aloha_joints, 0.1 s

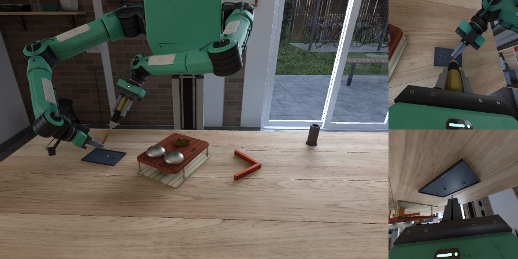R joints 55 59 -86 87 -61 81 -119, 434 -323 56, -52 52 -67, -71 -70 0, 2. L joints 75 -10 -106 109 34 -75 112, 360 -251 172, 43 -43 -80, -38 -88 28, 28. Torso joints 702. Base. Camera 1284 92 537, -90 -4 -43, -4 100 -1
[1.317, -0.178, -1.858, 1.898, 0.591, -1.317, 1.954, 0.26, 0.954, 1.036, -1.508, 1.520, -1.070, 1.413, -2.070, 0.01, 0.702, 0.000, 0.000, 0.000]

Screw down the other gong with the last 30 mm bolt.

[1.310, -0.181, -1.863, 1.878, 0.588, -1.304, 1.947, 0.00, 0.953, 1.037, -1.506, 1.521, -1.061, 1.417, -2.074, 0.00, 0.702, 0.000, 0.000, 0.000]
